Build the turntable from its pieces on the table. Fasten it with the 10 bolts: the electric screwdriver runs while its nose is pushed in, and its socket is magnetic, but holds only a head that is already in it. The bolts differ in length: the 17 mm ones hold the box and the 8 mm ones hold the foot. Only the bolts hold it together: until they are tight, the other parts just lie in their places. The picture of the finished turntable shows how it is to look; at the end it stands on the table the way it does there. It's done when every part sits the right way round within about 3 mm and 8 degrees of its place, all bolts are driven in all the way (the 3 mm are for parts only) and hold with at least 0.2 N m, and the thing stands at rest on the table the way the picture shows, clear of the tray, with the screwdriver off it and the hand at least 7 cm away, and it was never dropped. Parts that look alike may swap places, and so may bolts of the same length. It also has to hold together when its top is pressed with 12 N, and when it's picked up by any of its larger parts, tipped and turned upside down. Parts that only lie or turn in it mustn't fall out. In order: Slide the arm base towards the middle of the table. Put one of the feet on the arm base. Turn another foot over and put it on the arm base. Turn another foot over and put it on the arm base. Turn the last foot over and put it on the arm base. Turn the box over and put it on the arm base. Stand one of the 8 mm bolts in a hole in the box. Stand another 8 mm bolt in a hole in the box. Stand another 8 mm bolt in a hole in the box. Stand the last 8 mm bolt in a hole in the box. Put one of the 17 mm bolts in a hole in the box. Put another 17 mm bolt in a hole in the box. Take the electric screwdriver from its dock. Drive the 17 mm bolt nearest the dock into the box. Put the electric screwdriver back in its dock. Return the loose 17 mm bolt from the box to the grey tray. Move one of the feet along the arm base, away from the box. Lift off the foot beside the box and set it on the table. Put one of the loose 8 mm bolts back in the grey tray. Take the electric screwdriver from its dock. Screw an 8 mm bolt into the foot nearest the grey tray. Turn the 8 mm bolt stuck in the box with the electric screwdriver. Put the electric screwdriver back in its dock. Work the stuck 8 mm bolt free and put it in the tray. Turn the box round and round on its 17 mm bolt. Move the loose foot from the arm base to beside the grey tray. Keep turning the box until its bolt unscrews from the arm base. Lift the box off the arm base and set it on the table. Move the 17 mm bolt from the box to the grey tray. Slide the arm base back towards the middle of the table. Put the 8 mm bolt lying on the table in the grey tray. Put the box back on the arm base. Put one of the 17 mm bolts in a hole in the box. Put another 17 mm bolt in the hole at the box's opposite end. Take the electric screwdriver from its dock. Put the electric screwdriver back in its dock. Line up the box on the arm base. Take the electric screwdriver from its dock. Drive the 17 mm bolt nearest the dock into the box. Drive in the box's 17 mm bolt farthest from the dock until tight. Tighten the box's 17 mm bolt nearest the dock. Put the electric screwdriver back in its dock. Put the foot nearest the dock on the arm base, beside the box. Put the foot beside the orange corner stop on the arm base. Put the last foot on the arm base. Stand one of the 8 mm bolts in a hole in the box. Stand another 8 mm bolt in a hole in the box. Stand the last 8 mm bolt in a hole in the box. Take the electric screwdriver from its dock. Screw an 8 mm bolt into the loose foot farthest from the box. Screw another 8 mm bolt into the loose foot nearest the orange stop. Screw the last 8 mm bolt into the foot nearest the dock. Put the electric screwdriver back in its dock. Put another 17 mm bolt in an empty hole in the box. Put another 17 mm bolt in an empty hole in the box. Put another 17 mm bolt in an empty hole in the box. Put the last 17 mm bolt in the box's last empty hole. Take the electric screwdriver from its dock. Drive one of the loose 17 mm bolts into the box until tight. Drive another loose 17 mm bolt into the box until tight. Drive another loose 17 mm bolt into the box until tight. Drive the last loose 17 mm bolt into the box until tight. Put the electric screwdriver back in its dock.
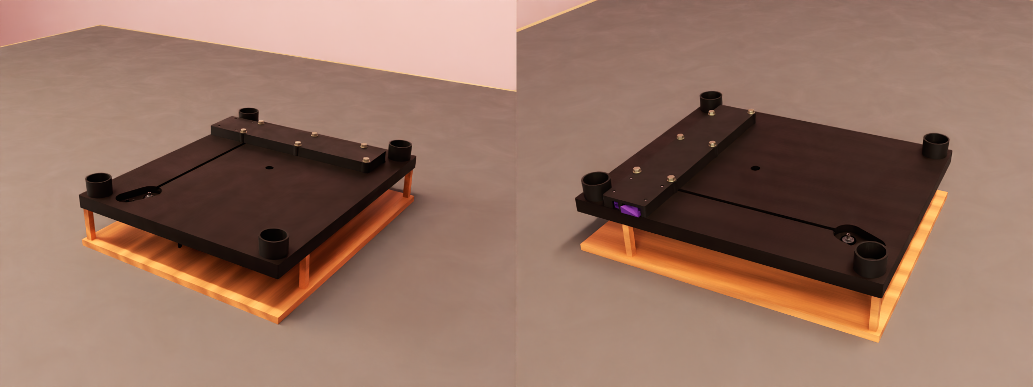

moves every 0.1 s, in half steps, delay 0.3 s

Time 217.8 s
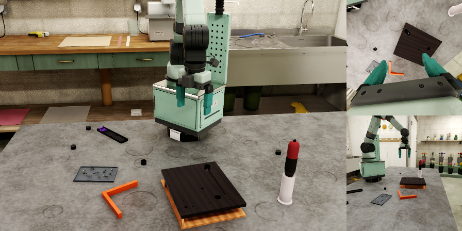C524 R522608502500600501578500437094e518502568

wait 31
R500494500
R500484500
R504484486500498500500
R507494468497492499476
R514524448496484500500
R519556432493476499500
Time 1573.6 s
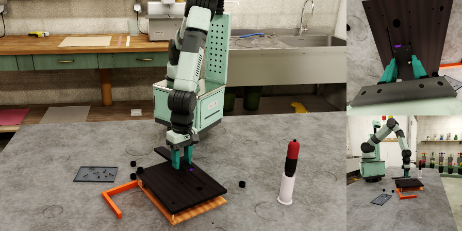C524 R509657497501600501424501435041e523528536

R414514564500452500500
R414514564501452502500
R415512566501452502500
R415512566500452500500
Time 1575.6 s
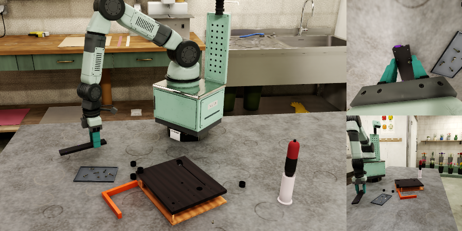C524 R422671556501600500547500412041e443537577

R500500500
R500500500
R500500500
hold
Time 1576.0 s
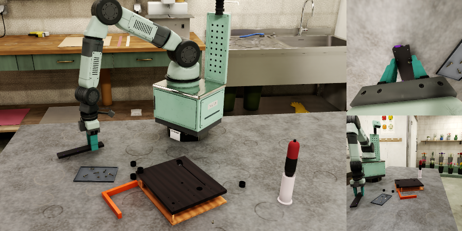C524 R421674557500600501548500412041e442539577

hold
hold
R500500500499498498500
hold
R500500500500500500500
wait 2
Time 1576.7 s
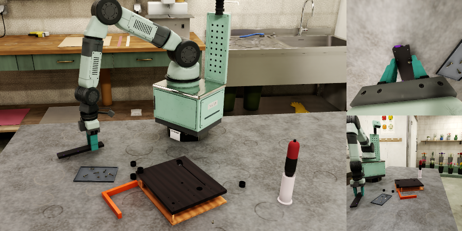C524 R421674557501600500549500413041e442540578

hold
hold
hold
hold
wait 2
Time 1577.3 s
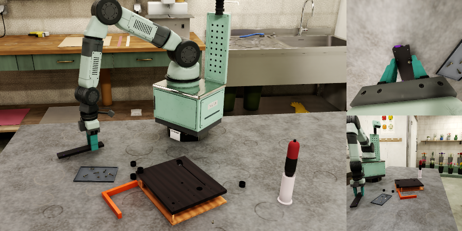C524 R421674557500600500549500413041e442539577

hold
hold
hold
hold
hold
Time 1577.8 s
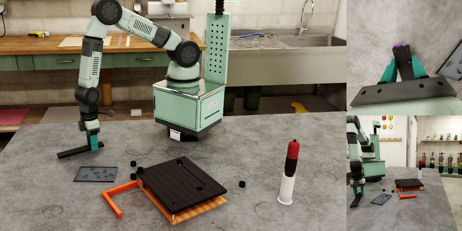C524 R421674557500600500549500413041e442539577

hold
hold
hold
hold
hold
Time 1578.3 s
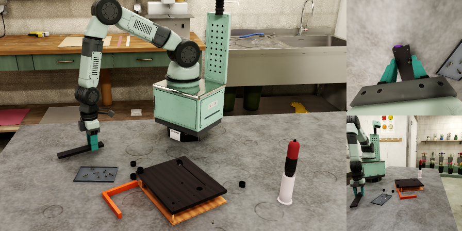C524 R421674557501600500549500413041e442539577

hold
hold
hold
hold
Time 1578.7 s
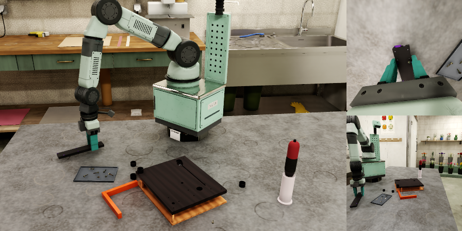C524 R421674557501600500549500413041e442539577

hold
hold
hold
hold
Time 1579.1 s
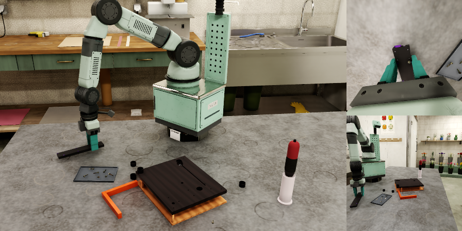C524 R421674557501600500549500413041e442539577

hold
hold
hold
hold
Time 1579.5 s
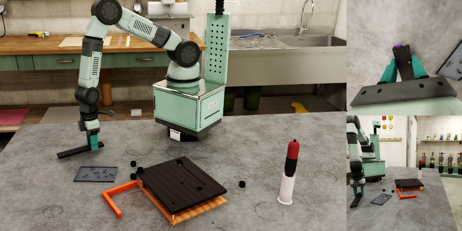C524 R421674557500600500549500413041e442539577

hold
hold
hold
hold
hold
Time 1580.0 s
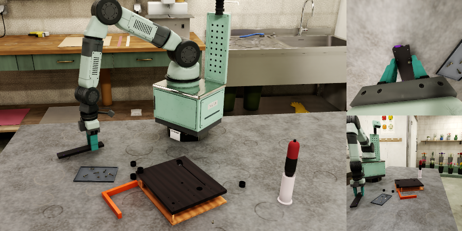C524 R421674557500600500549500413041e442539577

hold
hold
hold
hold
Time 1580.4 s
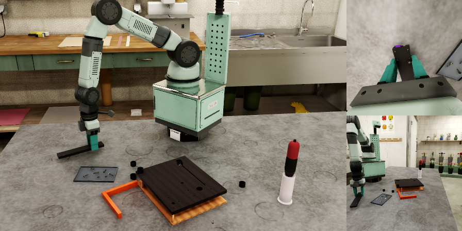C524 R421674557501600500549500413041e442539577

hold
hold
hold
hold
hold
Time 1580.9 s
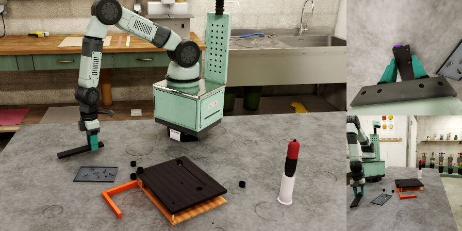C524 R421674557500600500549500413041e442539577

hold
hold
hold
hold
hold
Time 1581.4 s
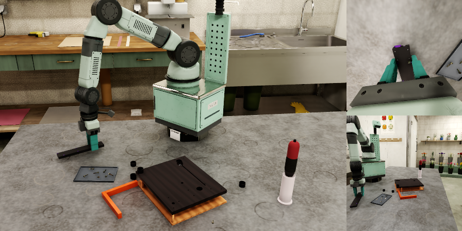C524 R421674557501600500549500413041e442539577

hold
hold
hold
hold
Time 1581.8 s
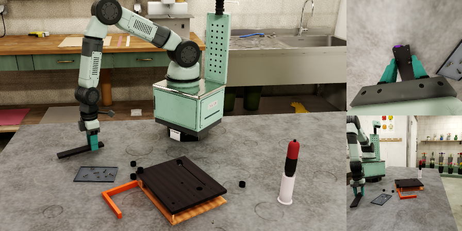C524 R421674557500600500549500413041e442539577

hold
hold
hold
hold
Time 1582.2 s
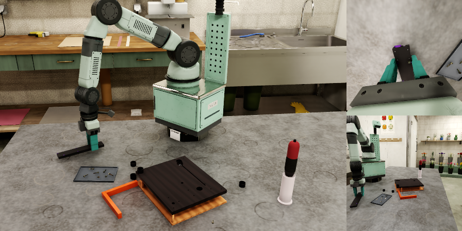C524 R421674557500600500549500413041e442539577

hold
hold
hold
hold
hold
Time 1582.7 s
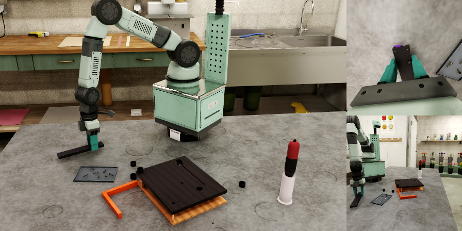C524 R421674557500600500549500413041e442539577

hold
hold
hold
hold
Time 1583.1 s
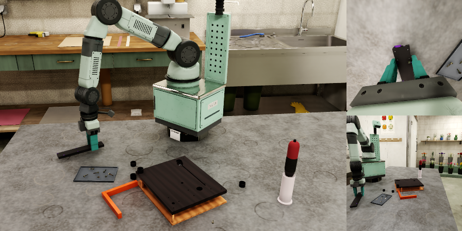C524 R421674557501600500549500413041e442539577

hold
R500502500
R500508500
R500514500
R500514500
R500512500
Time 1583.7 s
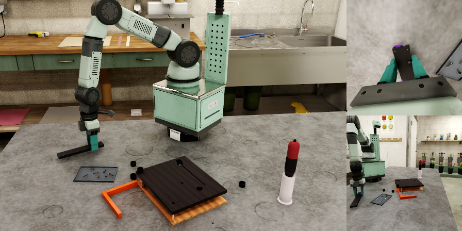C524 R421675557501600500549500413041e442540577

hold
hold
hold
hold
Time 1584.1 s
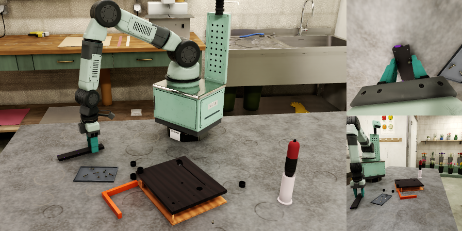C524 R421677557501600500549500413041e441542576

hold
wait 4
R499502498
R499504498
R502506499
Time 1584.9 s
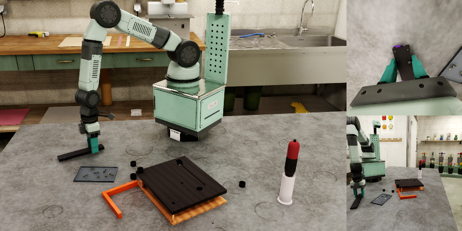C524 R421677557500600500549500413041e441542576

hold
R503504501
R500506500
R500506500
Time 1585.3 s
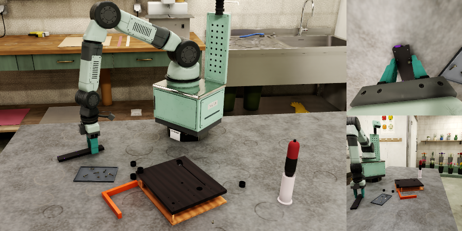C524 R421678556500600500549500413041e441543575

R500504500
R500500500
hold
hold
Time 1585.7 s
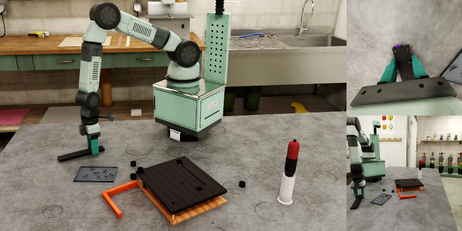C524 R421679557501600500549500413041e441543575

hold
hold
hold
hold
hold
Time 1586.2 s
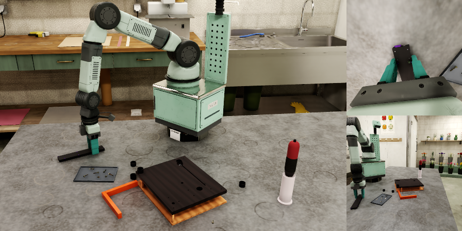C524 R421679557501600500549500413041e441543575

hold
hold
hold
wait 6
R500502500
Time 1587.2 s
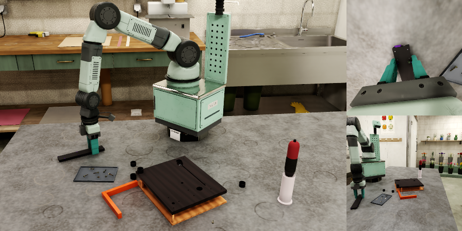C524 R421679557501600500549500413041e441543575

hold
R500504500
hold
hold
hold
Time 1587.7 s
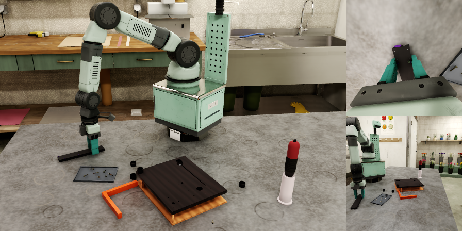C524 R421679557500600500549500413041e441543575

hold
hold
hold
hold
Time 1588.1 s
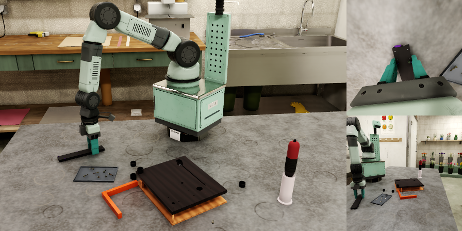C524 R421679557501600500549500413041e440543575

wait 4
R500504500
hold
hold
hold
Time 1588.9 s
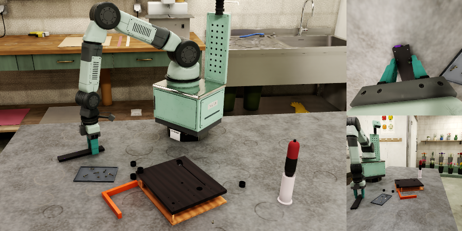C524 R421679557501600500549500413041e440543575

R500506500
hold
R500508500
hold
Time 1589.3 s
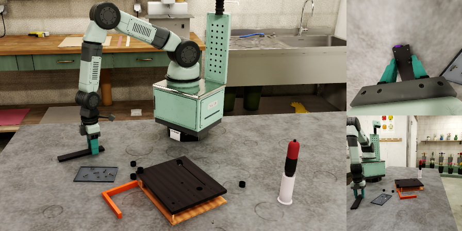C524 R421679556501600500549500413041e440543575

hold
hold
hold
hold
hold
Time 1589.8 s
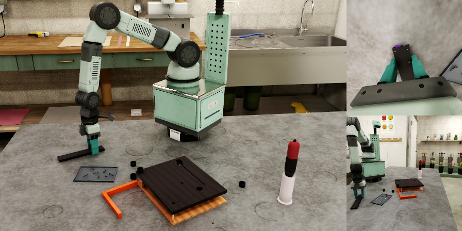C524 R421679556501600500549500413041e440543575

hold
hold
hold
hold
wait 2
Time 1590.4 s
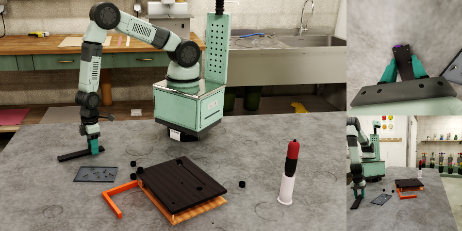C524 R421679556501600500549500413041e440543575

hold
hold
hold
hold
R500510500
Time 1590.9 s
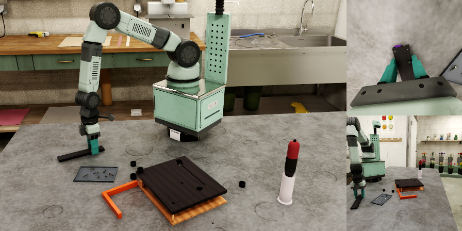C524 R421679556501600500549500413041e440543575

hold
R500512500
hold
hold
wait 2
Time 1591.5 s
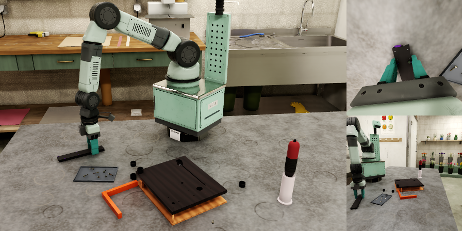C524 R421679556501600500549500413041e440543576

hold
hold
hold
hold
hold
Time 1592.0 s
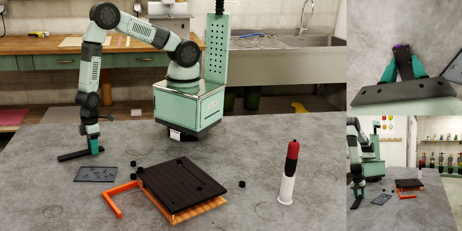C524 R421679556501600500549500413041e440543576

hold
hold
hold
hold
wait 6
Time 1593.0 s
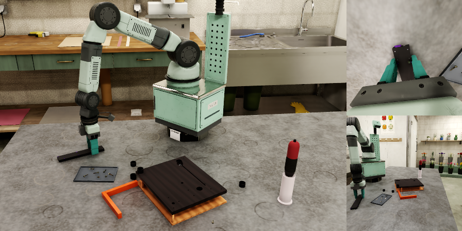C524 R421679556501600500549500413041e440543576

hold
hold
hold
hold
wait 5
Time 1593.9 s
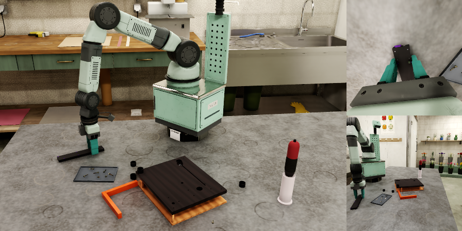C524 R421679556501600500549500413041e440543576

hold
hold
hold
hold
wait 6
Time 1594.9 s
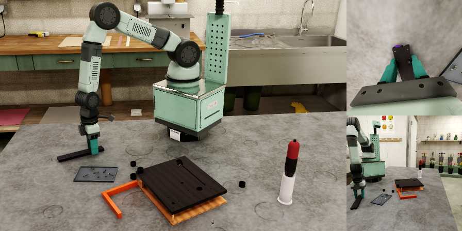C524 R421679556501600500549500413041e440543576

hold
hold
hold
hold
hold
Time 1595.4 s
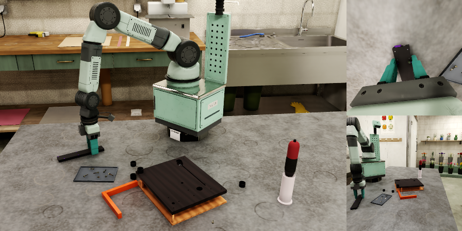C524 R421679556501600500549500413041e440543576

hold
hold
hold
hold
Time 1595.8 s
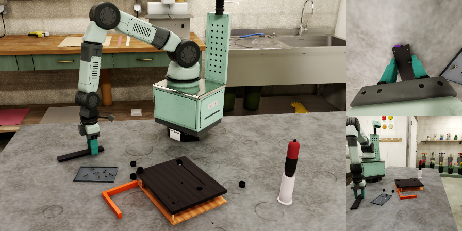C524 R421679556501600500549500413041e440543576

hold
hold
hold
hold
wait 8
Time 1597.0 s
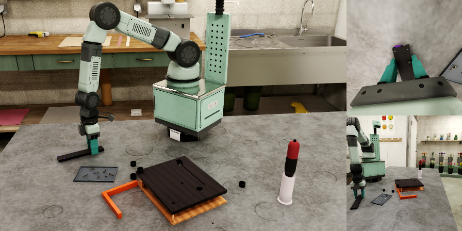C524 R421679556500600500549500413041e440543576

hold
hold
hold
hold
hold
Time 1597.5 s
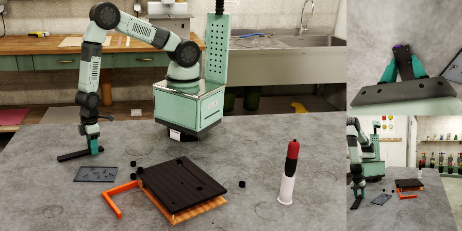C524 R421679556500600500549500413041e440543576

hold
hold
hold
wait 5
R504512503
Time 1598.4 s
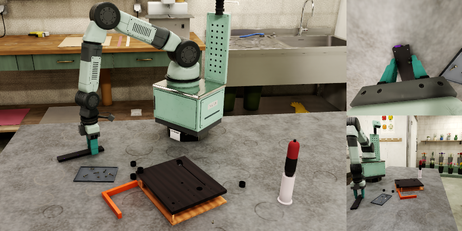C524 R421679556500600500549500413041e440543576

hold
hold
hold
hold
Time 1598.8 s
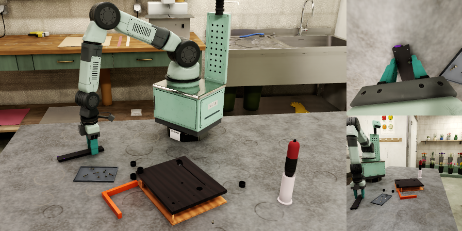C524 R421679556500600500549500413041e440543576

hold
hold
hold
hold
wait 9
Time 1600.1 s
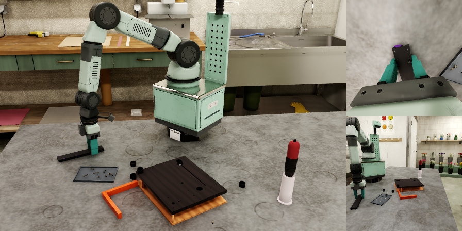C524 R421679556500600500549500413041e440543576

hold
hold
hold
hold
hold
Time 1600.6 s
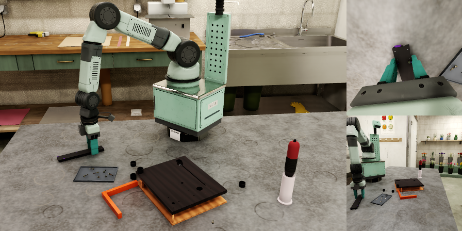C524 R421679556500600500549500413041e440543576

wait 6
R503514501
hold
R503516501
hold
hold
hold
hold
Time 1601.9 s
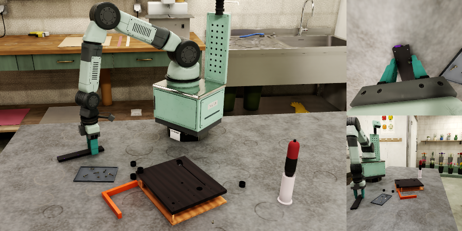C524 R421679556500600500549500413041e440543575

hold
hold
hold
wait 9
R504518503
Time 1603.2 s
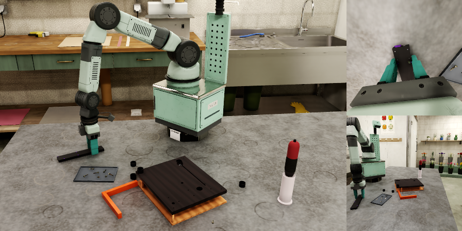C524 R421679556500600500549500413041e440543576

hold
hold
hold
hold
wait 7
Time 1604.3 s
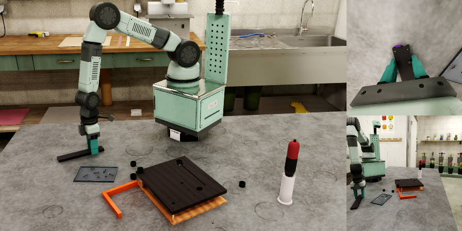C524 R421679556500600500549499413041e440543576

hold
hold
hold
hold
hold
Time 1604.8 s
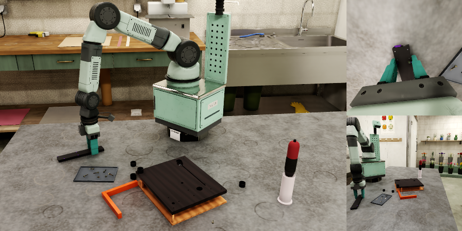C524 R421679556500600500549499413041e440543576

hold
hold
hold
hold
